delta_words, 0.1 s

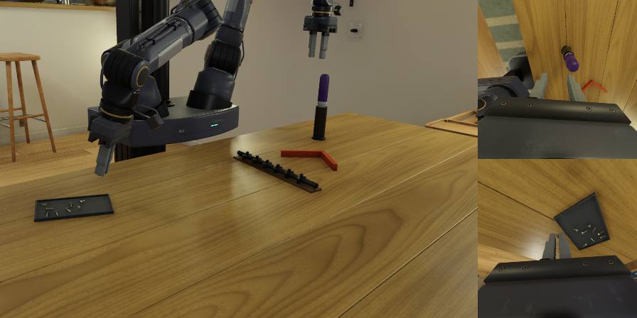R -278 330 935, -27 96 6, -14 2 -99, 6. L 267 115 1566, -1 100 0, 59 1 -81, 38. Base. Camera 397, 1 30 95, 100 -5 0

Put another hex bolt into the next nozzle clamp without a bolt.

R right 37 up 3 away 24 ccw 5 tipright 8 close 6 L right 0 B500500500
